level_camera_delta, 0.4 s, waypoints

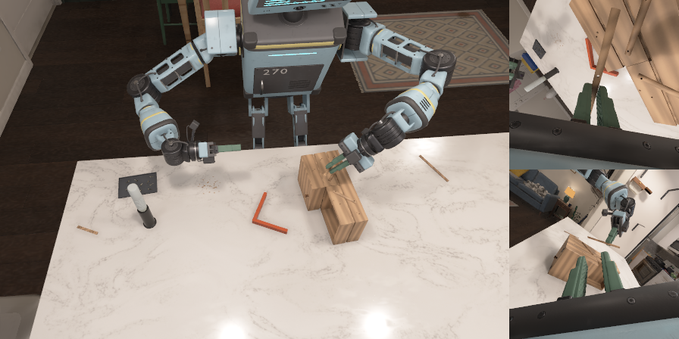R -64 904 763, 100 0 8, 5 -77 -64, 22. L 240 923 694, -67 75 -3, 61 52 -59, 9. Base. Camera 1166, -1 80 60, 100 1 0

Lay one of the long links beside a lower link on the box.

R500500500500500500500 L520511467539444472499
